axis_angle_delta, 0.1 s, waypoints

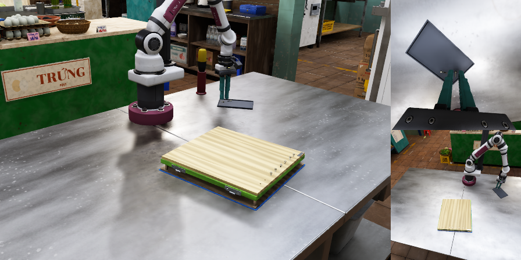R 81 331 34, 0 0 -100, -30 -95 -1, 12. Camera 1113 -875 559, -65 65 -40, 70 71 2

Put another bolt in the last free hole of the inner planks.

position: -0.2 0.2 -0.9; rotation: 0.26 0.58 0.77 1.0
